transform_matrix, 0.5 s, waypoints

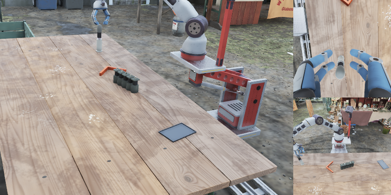R 765 -467 988, 2 24 -97, 100 -4 1, 43, tips 18 -31 146, 18 28 146, -18 28 145, -18 -28 145. Base. Camera 1535 1700 1544, -43 -79 -44, -89 44 7
matrix: 0.038 0.999 0.015 0.765 0.971 -0.041 0.236 -0.467 0.236 0.006 -0.972 0.988; gripper: 0.043; thumb: 0.018 -0.031 0.146; index: 0.018 0.028 0.146; middle: -0.018 0.028 0.145; ring: -0.018 -0.028 0.145
base: 0.000 0.000 0.000

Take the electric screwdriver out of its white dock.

matrix: -0.001 1.000 0.000 0.752 1.000 0.001 0.006 -0.534 0.006 0.000 -1.000 0.992; gripper: 0.050; thumb: 0.018 -0.033 0.147; index: 0.018 0.033 0.146; middle: -0.018 0.034 0.147; ring: -0.018 -0.034 0.147
base: 0.000 0.001 0.000
